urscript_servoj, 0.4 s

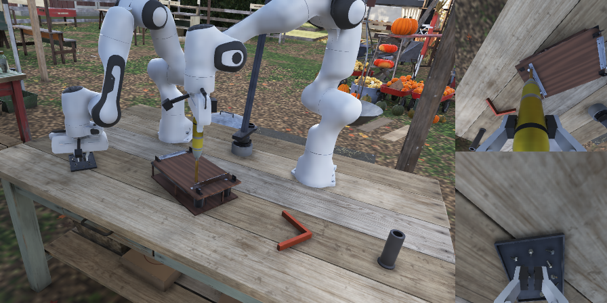R joints 6 24 -16 141 23 17 104, 513 -472 39, 0 0 -100, 72 -70 0, 6. L joints 34 0 2 124 0 57 -12, 493 48 301, 0 1 -100, -75 -66 -1, 34. Camera 1263 511 648, -82 -38 -43, -45 89 8
servoj([0.1018, 0.4143, -0.2767, 2.4656, 0.3958, 0.3014, 1.8087]) # right
rq_move(235) # right
servoj([0.5935, -0.0057, 0.0339, 2.1568, -0.0043, 0.9952, -0.2143]) # left
rq_move(147) # left

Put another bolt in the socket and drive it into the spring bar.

servoj([0.0975, 0.4199, -0.2717, 2.4666, 0.4008, 0.2912, 1.8028]) # right
rq_move(229) # right
servoj([0.5942, -0.0054, 0.0348, 2.1538, -0.0044, 0.9981, -0.2121]) # left
rq_move(255) # left
